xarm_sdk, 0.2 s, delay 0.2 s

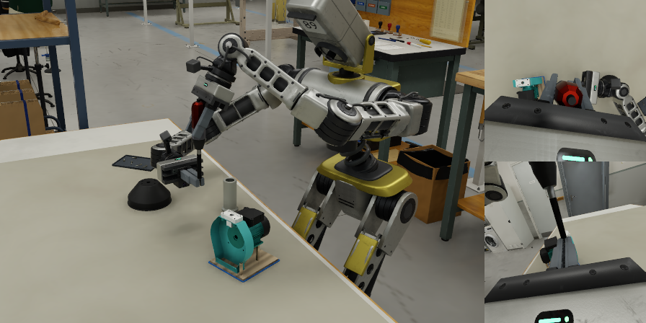R 538 -48 174, 17 99 3, 99 -17 0, 3. L 549 -42 310, 47 -13 -87, -26 -97 0, 30. Base. Camera 1278 920 724, -62 -68 -38, -74 67 1
right.set_servo_cartesian([538.1, -48.1, 174.2, -6.4, -88.3, -93.3])
right.set_gripper_position(21)
left.set_servo_cartesian([548.6, -42.2, 310.1, 180.0, -29.3, -15.2])
left.set_gripper_position(233)
base.move(0.0, 0.0, 0.0)

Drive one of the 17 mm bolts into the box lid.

right.set_servo_cartesian([537.8, -48.1, 174.8, -6.6, -88.1, -93.2])
right.set_gripper_position(41)
left.set_servo_cartesian([548.6, -42.7, 310.7, 180.0, -29.1, -15.3])
left.set_gripper_position(155)
base.move(-0.2, 0.0, 0.0)
